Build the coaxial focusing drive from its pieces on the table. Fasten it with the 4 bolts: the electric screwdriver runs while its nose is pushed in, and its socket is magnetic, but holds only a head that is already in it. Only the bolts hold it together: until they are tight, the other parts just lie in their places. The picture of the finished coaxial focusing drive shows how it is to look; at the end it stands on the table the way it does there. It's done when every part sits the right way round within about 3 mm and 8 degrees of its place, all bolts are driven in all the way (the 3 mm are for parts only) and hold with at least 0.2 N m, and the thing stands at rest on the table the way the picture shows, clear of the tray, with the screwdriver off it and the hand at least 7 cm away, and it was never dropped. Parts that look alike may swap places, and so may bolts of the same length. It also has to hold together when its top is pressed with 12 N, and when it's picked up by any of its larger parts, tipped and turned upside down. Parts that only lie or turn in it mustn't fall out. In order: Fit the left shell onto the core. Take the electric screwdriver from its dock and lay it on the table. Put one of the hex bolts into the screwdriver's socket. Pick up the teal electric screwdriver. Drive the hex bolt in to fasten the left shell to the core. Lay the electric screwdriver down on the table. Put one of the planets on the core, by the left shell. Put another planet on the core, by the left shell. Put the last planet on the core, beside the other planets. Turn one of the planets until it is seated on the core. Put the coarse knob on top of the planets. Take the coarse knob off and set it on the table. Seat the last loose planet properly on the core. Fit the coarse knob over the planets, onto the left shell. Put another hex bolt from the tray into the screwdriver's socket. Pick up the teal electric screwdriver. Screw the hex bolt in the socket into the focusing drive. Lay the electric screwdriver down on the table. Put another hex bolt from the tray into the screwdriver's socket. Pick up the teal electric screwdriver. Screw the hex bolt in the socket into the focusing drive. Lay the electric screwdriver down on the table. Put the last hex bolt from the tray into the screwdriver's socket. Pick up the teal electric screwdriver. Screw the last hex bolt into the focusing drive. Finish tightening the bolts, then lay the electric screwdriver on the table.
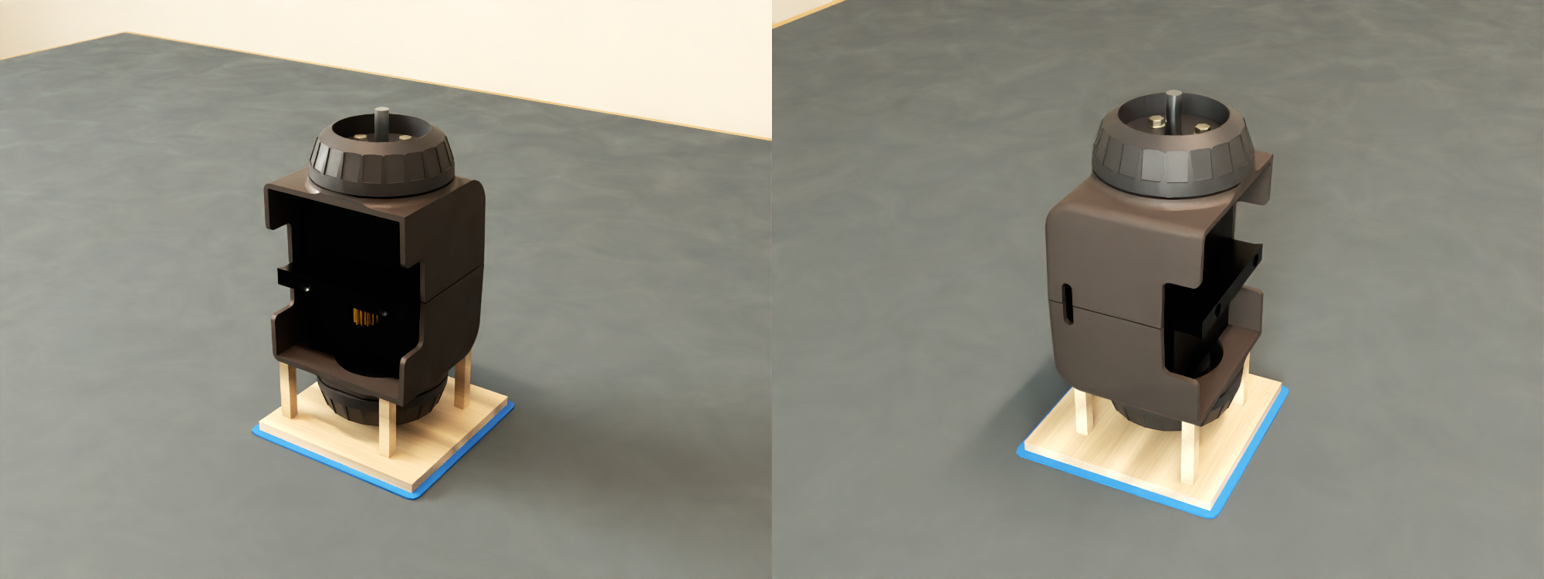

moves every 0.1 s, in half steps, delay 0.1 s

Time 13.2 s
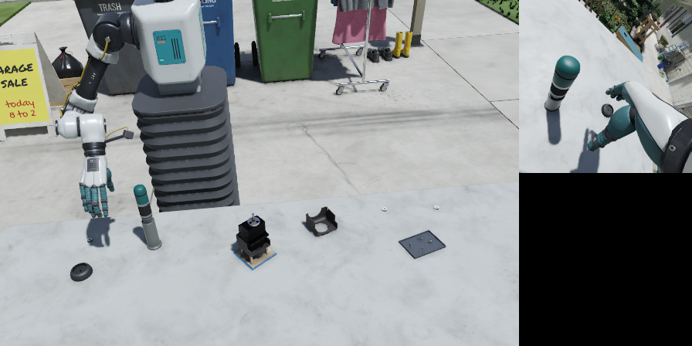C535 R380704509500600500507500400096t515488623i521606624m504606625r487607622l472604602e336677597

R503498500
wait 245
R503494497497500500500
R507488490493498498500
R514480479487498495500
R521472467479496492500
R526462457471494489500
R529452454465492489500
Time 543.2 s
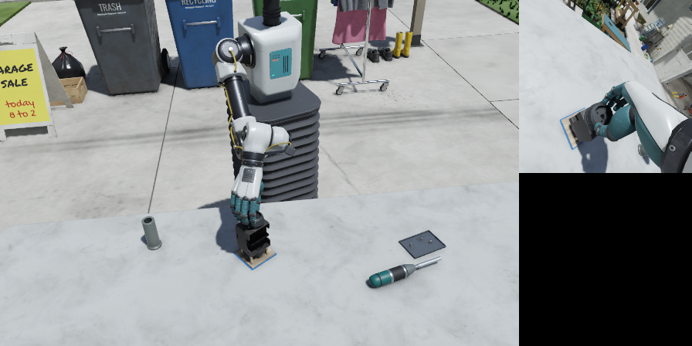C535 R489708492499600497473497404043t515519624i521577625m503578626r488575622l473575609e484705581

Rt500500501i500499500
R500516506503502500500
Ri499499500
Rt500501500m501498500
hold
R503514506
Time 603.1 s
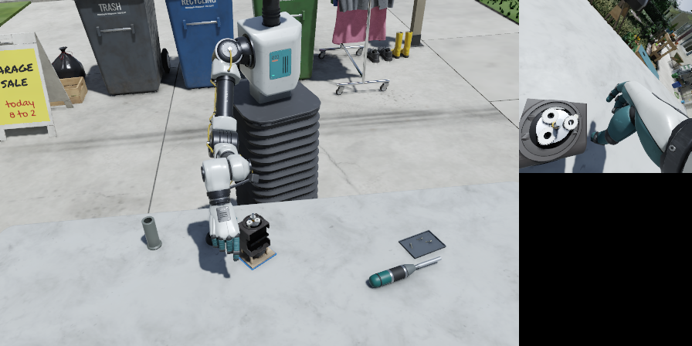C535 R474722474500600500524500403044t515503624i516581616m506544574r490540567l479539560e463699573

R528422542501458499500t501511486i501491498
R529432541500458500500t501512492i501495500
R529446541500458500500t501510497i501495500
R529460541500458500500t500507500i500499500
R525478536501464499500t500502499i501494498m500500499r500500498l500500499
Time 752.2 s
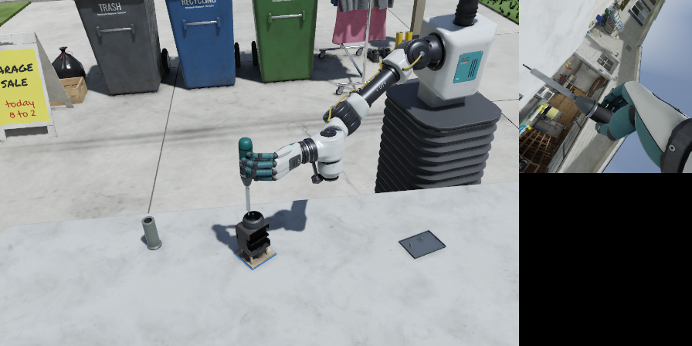C535 R488664489403500525475500403030t514521624i521566625m504566626r488566622l472563609e563681574

hold
Rr500494498
hold
hold
hold
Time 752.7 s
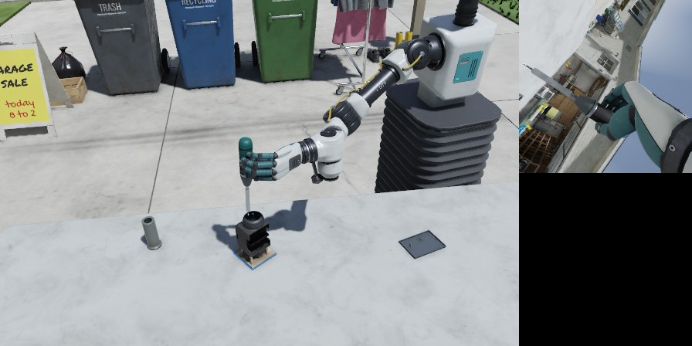C535 R488664489403500525475500403030t515521624i521566625m504566626r488565622l472563609e563681574

hold
hold
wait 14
Rt499533489
hold
hold
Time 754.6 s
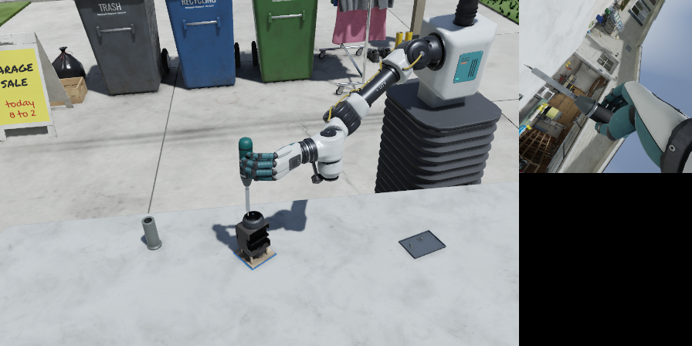C535 R488664489403500525475500403030t515521624i521566625m504566626r488565622l472563609e563681574

hold
hold
hold
hold
hold
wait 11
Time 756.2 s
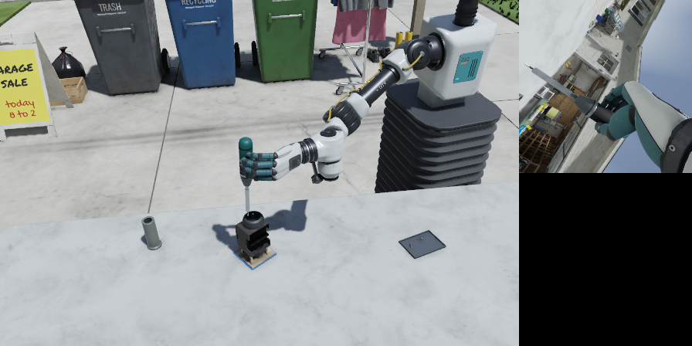C535 R488664489403500525475500403030t515521624i521566625m504566626r488565622l472563609e563681574

hold
Rm501485494
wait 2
R501494504
R498496504503500497500
R497502506505500493500
R497510506505502493500
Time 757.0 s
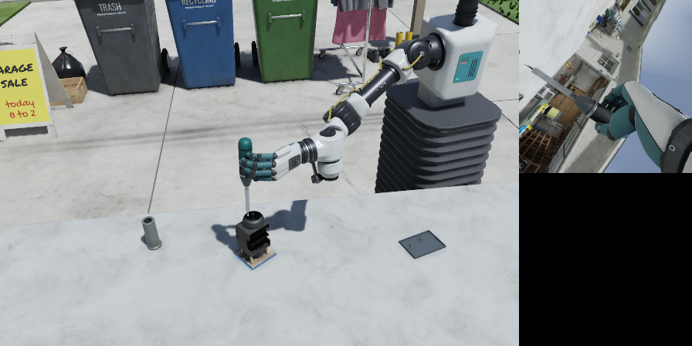C535 R488665489403501525475502403030t515521624i521566625m504566626r488565622l472563609e563681574

R500516506
R501518504501500499500
R503514503
hold
hold
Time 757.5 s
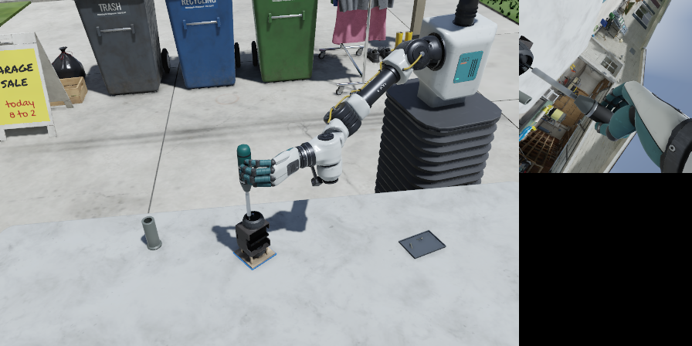C535 R487670489403503526475504403030t515521624i521566625m504566626r488565622l472563609e563682574

hold
hold
hold
hold
hold
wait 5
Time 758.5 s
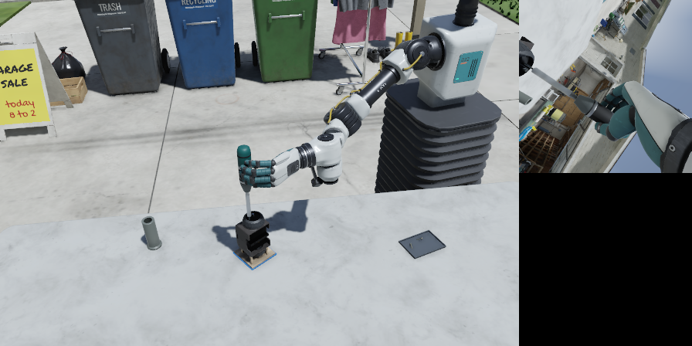C535 R487670489403503526475504403030t515521624i521566625m504566626r488565622l472563609e564682574

hold
hold
hold
hold
hold
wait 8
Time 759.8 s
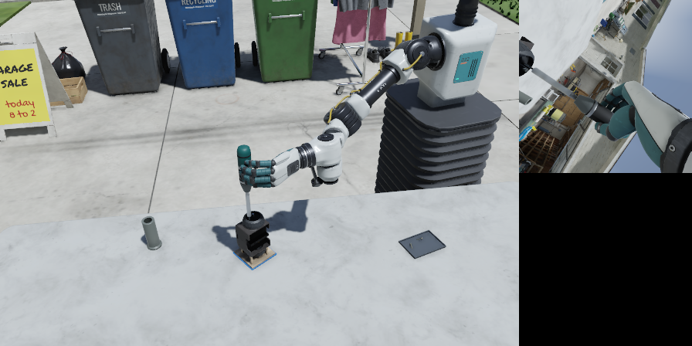C535 R487670489403503526475504403030t515521624i521566625m504566626r488565622l472563609e564682574

hold
hold
hold
hold
hold
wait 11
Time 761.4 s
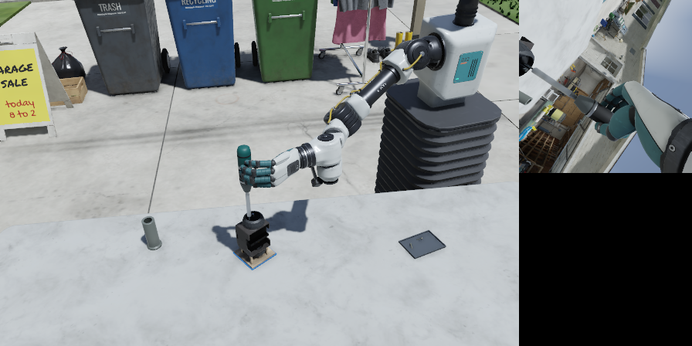C535 R487670489403503526475504403030t515521624i521566625m504566626r488565622l472563609e564682574

hold
hold
hold
hold
Rt499533489
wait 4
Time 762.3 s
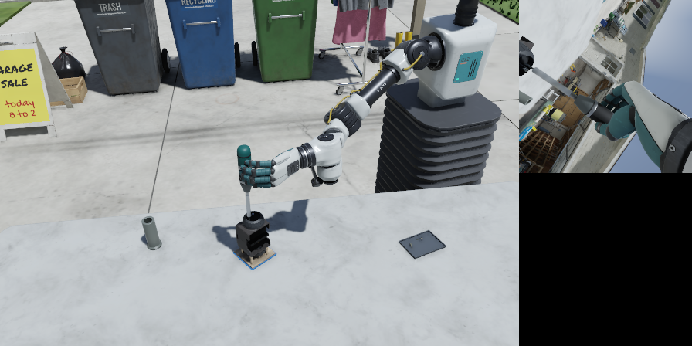C535 R487670489403503526475504403030t515521624i521566625m504565626r488565622l472563609e564682574

Ri499486495
hold
hold
hold
hold
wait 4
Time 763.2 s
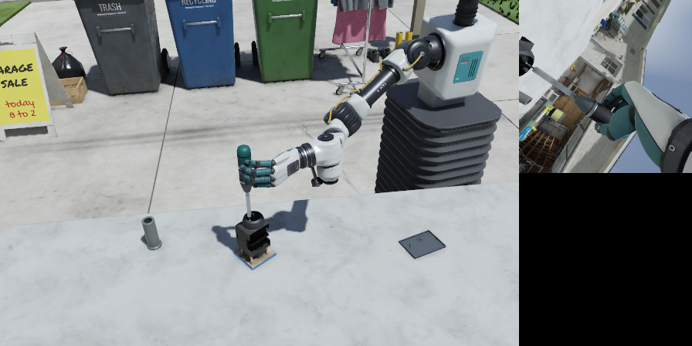C535 R487670489403503526475504403030t515521624i520566624m504565626r488565622l472563609e564682574

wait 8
Rt498533489
hold
hold
Ri500487496
hold
hold
Rr500495499
hold
